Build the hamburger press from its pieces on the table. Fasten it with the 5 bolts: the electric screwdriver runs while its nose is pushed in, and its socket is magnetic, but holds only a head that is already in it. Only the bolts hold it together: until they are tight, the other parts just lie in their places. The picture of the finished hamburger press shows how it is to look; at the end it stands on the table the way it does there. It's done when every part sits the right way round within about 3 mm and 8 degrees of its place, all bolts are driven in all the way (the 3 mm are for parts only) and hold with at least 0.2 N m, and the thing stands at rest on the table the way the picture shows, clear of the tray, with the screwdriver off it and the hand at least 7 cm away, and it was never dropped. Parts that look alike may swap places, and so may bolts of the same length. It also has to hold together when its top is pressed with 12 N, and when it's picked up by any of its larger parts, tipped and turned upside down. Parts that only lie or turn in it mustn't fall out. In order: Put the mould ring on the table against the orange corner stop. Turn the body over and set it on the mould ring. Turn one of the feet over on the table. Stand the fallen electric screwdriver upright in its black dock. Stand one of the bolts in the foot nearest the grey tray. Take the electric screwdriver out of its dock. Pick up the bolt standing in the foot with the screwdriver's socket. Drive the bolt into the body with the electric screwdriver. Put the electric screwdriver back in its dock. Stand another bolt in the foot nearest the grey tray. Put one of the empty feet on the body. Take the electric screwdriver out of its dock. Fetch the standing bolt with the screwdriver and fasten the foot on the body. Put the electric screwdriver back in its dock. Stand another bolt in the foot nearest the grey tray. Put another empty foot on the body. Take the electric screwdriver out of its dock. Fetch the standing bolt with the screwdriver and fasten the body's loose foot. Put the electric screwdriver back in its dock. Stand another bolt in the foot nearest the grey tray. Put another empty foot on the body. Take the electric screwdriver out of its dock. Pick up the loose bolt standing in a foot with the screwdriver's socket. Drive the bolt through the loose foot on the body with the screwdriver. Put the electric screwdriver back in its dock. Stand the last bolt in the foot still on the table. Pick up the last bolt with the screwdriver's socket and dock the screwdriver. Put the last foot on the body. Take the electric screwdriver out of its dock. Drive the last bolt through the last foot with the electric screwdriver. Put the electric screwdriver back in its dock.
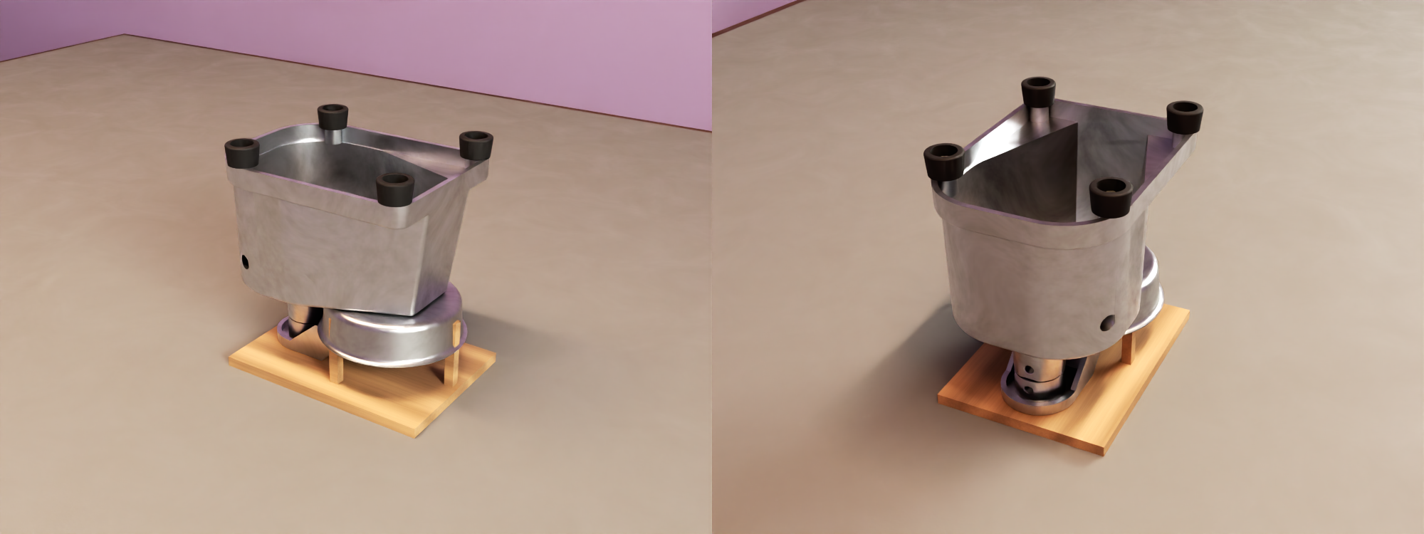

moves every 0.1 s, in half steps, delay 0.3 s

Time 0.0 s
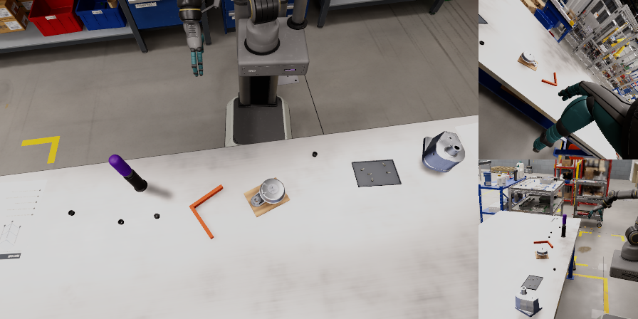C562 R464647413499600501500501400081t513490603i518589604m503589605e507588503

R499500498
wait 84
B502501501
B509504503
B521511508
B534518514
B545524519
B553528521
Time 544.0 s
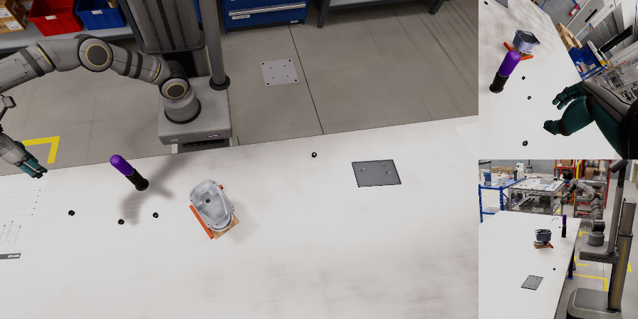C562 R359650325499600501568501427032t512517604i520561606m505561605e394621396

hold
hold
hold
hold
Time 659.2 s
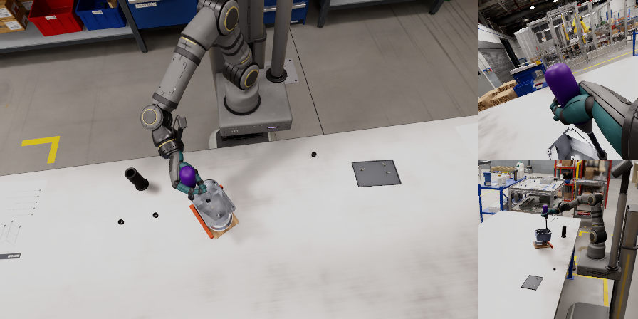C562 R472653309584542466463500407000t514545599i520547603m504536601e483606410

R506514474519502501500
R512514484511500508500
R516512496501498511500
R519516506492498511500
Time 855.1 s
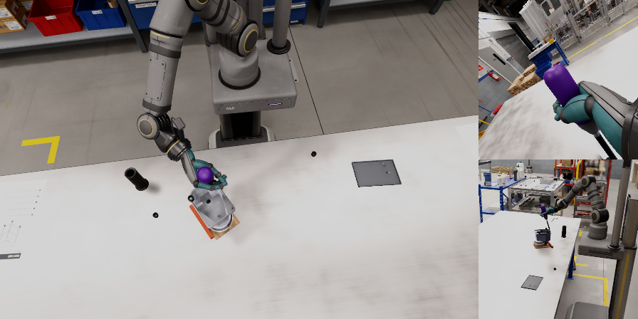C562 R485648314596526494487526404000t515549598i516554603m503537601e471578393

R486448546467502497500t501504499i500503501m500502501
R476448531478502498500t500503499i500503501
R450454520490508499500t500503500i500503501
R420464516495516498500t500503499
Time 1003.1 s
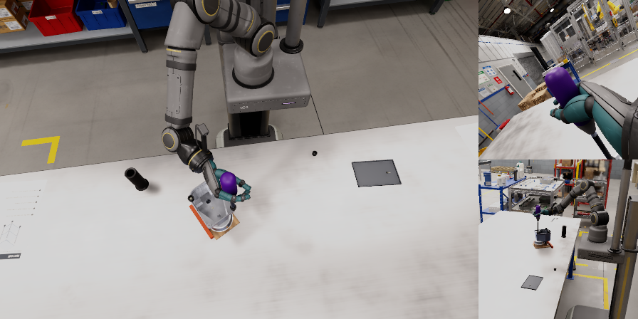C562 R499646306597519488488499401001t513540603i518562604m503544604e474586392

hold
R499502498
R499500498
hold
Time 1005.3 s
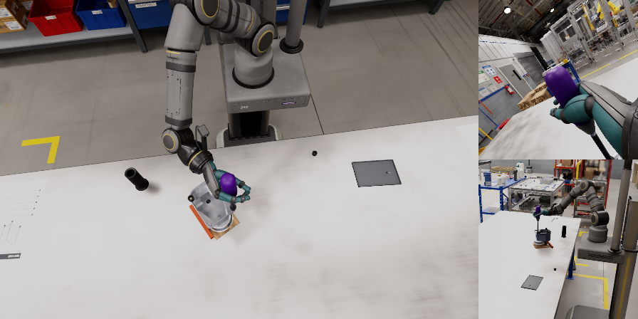C562 R499647306597520488488498401000t514541603i518562604m503544604e473587392

hold
R500496500
R500492500
R500492500500500500500
hold
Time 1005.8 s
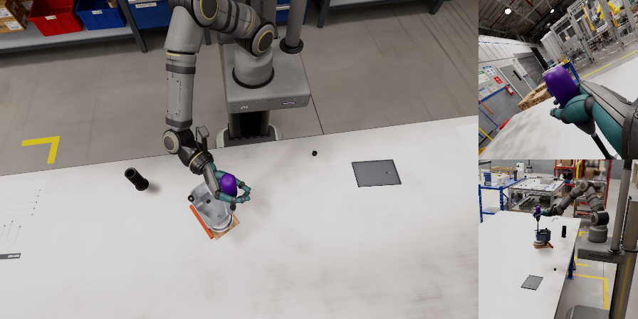C562 R499648306597519488488498401000t514540603i518562604m503544604e473588391

hold
hold
Rt499505498
hold
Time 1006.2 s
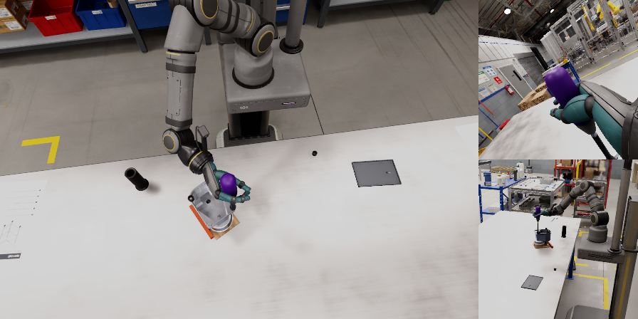C562 R499647306597519488488498401000t514540603i518562604m503544604e473587392

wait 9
R497498499
hold
R497496499t500504499
hold
R500498500
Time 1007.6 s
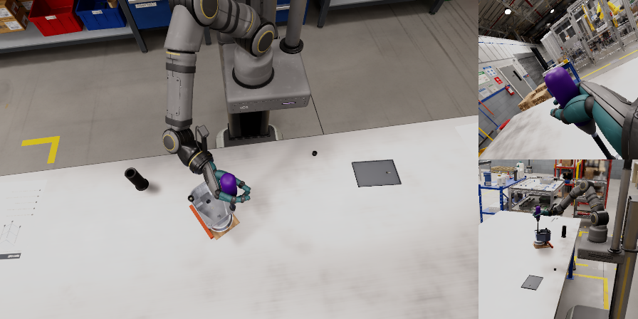C562 R499647306597519488488498401000t513541603i518562604m503544604e473587392

R500500500t500505498
R500502500t500506498
R500502500
R500502500t500505498
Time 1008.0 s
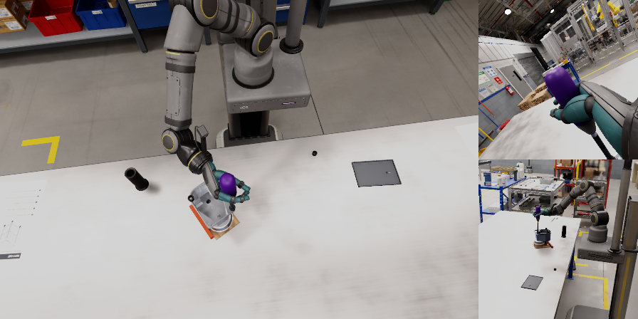C562 R498647306597519488488498401001t513540603i518562604m503544604e473587392

R500502500
R500502500
R500502500
R500498500
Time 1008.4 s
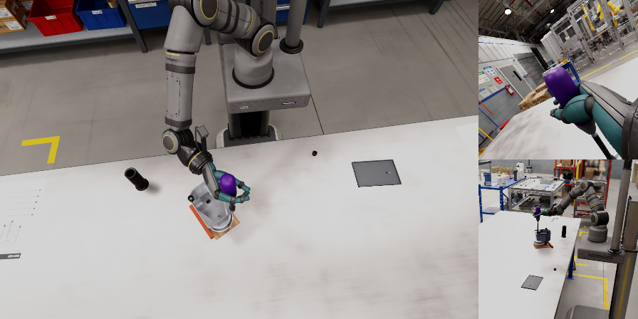C562 R498648306597519488488498401001t513540603i518562604m503544604e473587392

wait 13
R500500500
R500504500
R500508500500500500500
R500510500
R500510500499500498500
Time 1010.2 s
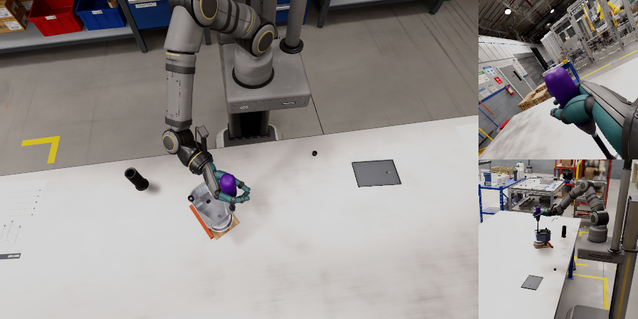C562 R498648306597519488488498401000t513541603i518562604m503544604e473587392

hold
hold
hold
hold
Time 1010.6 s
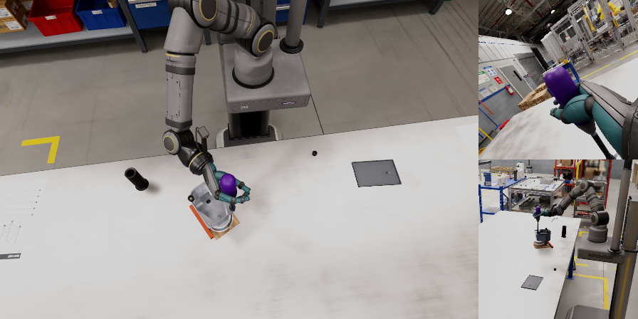C562 R498649306597519488488497401000t514541603i518562604m503544604e473588391

hold
hold
hold
Rm500497499
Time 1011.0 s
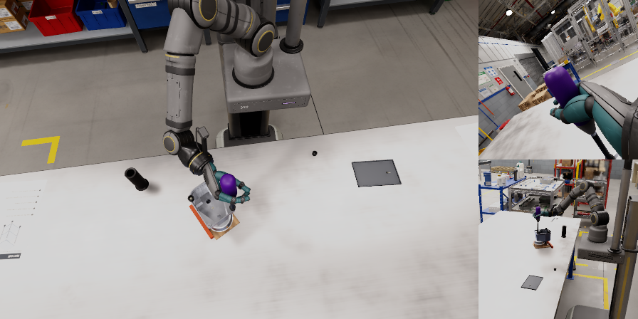C562 R498649306597519488488497401000t514541603i518562604m503544604e472588391

hold
R500502500502500499500
R500498500t499504499
R500494500
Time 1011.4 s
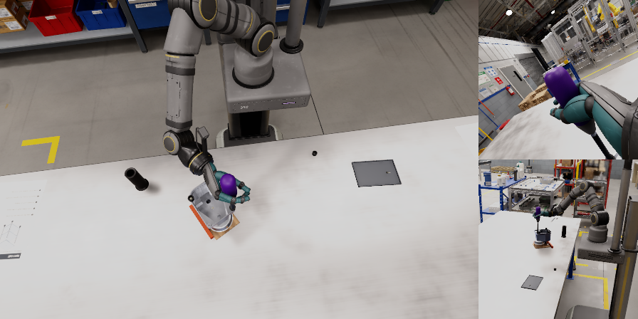C562 R498649306597519488488497401000t514541603i518562604m503544604e472588391

hold
Rt499505498
Rt499506498
hold
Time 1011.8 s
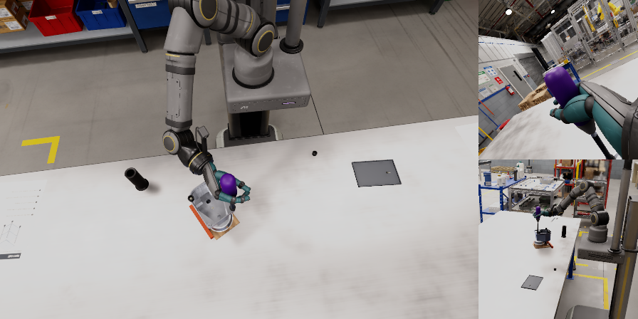C562 R498648306597519488488498401001t513540603i518562604m503544604e473588391

hold
hold
R500498500501500502500
hold
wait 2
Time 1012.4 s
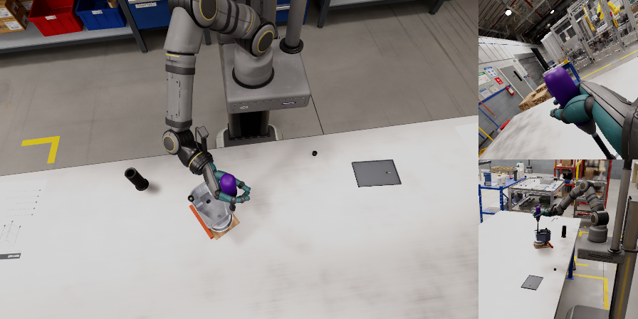C562 R498648306598518488488498401001t513540603i518562604m503544604e473588391

Rt500508497i500497500
R500500500t502520489i500489498m501493496
R500504500t505531479i499480494m501488493
R500506500
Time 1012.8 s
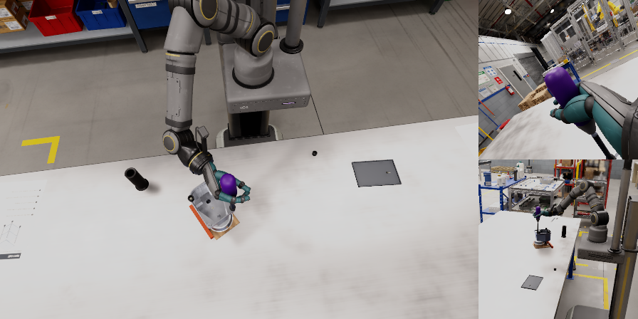C562 R498648306597519488488498401001t513540603i518562604m503544604e473588391

R499508498t502525485m501488494
R499508498t502522487i500488496
Rm501491496
R500506500t503524485m501493497
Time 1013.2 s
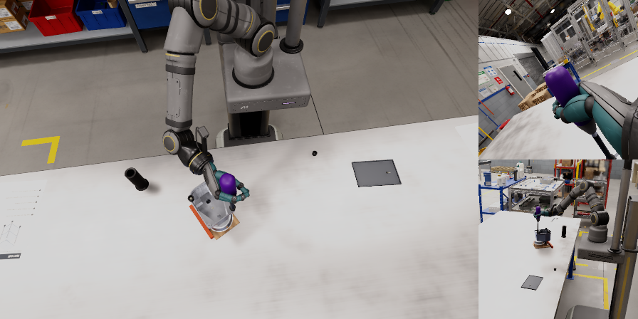C562 R498648306597519488488498401000t514547599i517554602m504540602e473588391

hold
R500506500
R500508500m501492496
hold
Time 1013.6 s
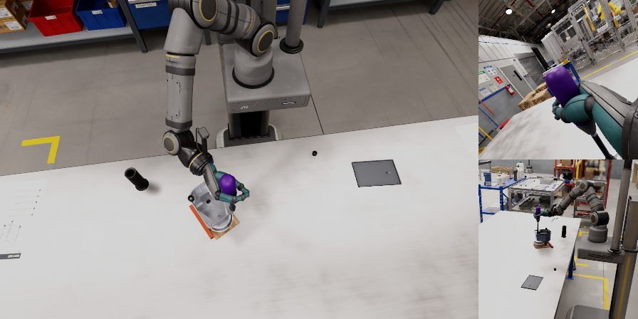C562 R498649306597519488488497401000t514546600i518553602m503539602e473588391

hold
R498506501
hold
R498506501t502524485
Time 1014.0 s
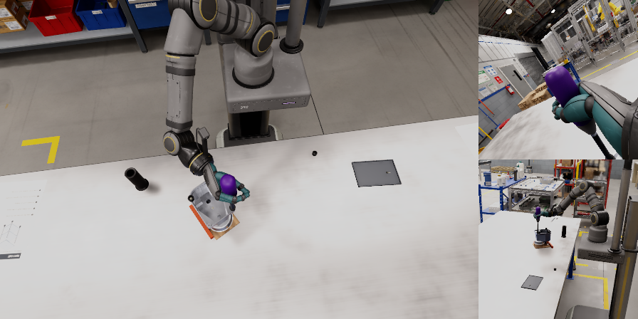C562 R499649306597519488488497401000t514546600i518553602m503539602e472588391

R500508500
hold
hold
Rt502523486
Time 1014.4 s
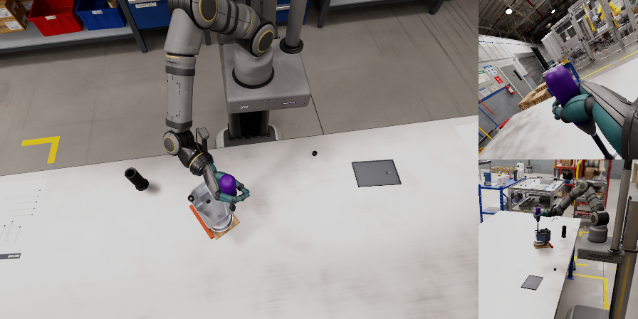C562 R498649306597519488488497401000t514546600i518553602m503539602e472588391

hold
R498506501
R498508501
hold
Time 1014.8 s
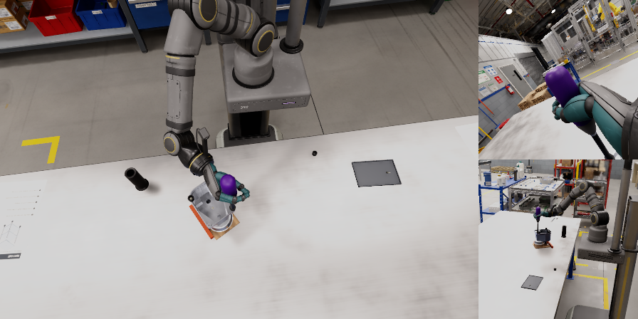C562 R499650306597520488488497401000t514546600i518553602m503539602e472589391

hold
hold
hold
hold
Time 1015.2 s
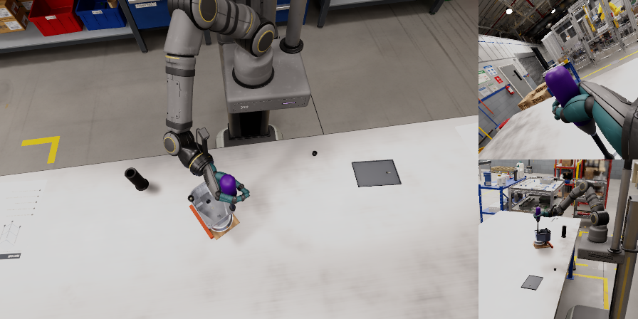C562 R498650306597520488488497401000t514546600i518553602m503539602e472589391

R500508500
hold
hold
hold
